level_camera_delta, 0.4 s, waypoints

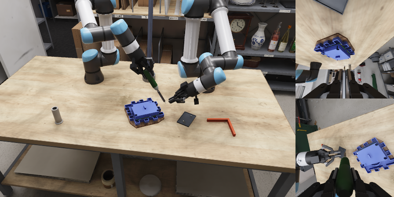R -2 589 990, 49 87 -8, -84 49 24, 30. L 137 738 968, -78 62 11, -13 1 -99, 11. Camera 917, 0 60 80, 100 0 0

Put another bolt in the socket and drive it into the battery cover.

R445511537504500530480 L527524498475523469500
